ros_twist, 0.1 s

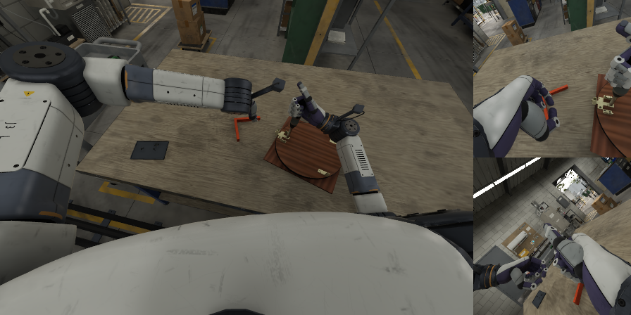R 514 -231 218, -4 100 8, 98 3 18, 0, tips 68 94 80, 22 36 66, 6 32 59, -11 29 56, -27 36 68. L 520 -126 180, 0 -34 -94, -100 0 0, 0, tips 18 -37 106, 19 -57 108, 6 -44 74, -10 -40 66, -22 -39 60. Base. Camera 115 -8 608, 49 -6 -87, -13 -99 0

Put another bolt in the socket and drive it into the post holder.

right_twist: {linear: {x: 0.001, y: 0.000, z: -0.006}, angular: {x: 0.00, y: 0.00, z: 0.00}}
right_gripper: {position: 0.000}
right_thumb: {thumb_x: 0.000, thumb_y: 0.000, thumb_z: 0.000}
right_index: {index_x: 0.000, index_y: 0.000, index_z: 0.000}
right_middle: {middle_x: 0.000, middle_y: 0.000, middle_z: 0.000}
right_ring: {ring_x: 0.000, ring_y: 0.000, ring_z: 0.000}
right_little: {little_x: 0.000, little_y: 0.000, little_z: 0.000}
left_twist: {linear: {x: 0.000, y: 0.000, z: 0.000}, angular: {x: 0.00, y: 0.00, z: 0.00}}
left_gripper: {position: 0.000}
left_thumb: {thumb_x: 0.000, thumb_y: 0.000, thumb_z: 0.000}
left_index: {index_x: 0.000, index_y: 0.000, index_z: 0.000}
left_middle: {middle_x: 0.000, middle_y: 0.000, middle_z: 0.000}
left_ring: {ring_x: 0.000, ring_y: 0.000, ring_z: 0.000}
left_little: {little_x: 0.000, little_y: 0.000, little_z: 0.000}
cmd_vel: {linear: {x: 0.000, y: 0.000}, angular: {z: 0.00}}
